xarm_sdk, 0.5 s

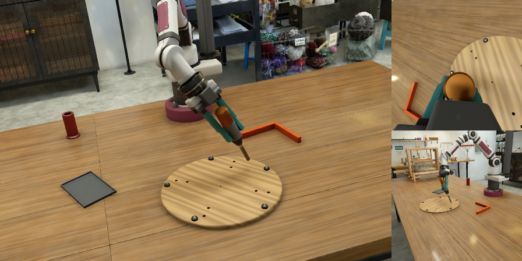R 481 9 143, 27 51 -81, 32 -85 -43, 32. Camera 1395 -280 634, -88 19 -45, 25 96 -10
arm.set_servo_cartesian([481.2, 9.2, 143.3, -152.2, -23.0, 8.9])
arm.set_gripper_position(345)

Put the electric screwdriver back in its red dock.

arm.set_servo_cartesian([400.7, -79.6, 163.5, -150.5, -17.0, -4.5])
arm.set_gripper_position(15)
